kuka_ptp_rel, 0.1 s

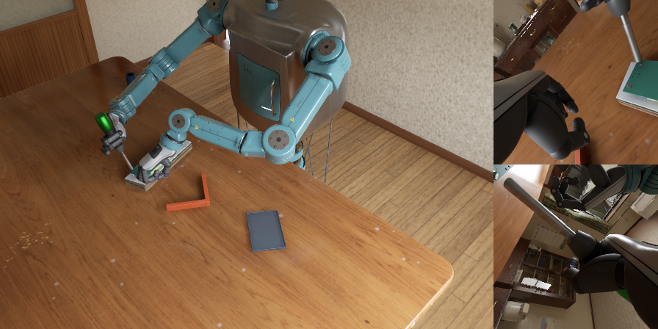R joints 47 33 -46 80 -20 17 1, 680 -130 162, 97 19 -15, -13 93 35, 0, tips 35 64 103, 20 38 67, 5 38 66. L joints 67 15 -67 87 28 -77 54, 586 23 77, 0 0 -100, -99 17 0, 2, tips 17 -34 106, 18 -60 108, 6 -43 74. Torso joints 256. Base. Camera 1092 1010 1044, -51 -57 -64, -74 67 -1

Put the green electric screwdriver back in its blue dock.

R: PTP_REL {A1 0.56, A2 0.62, A3 -0.49, A4 0.87, A5 0.09, A6 -0.69, A7 0.72}
L: GRIP(2.2)
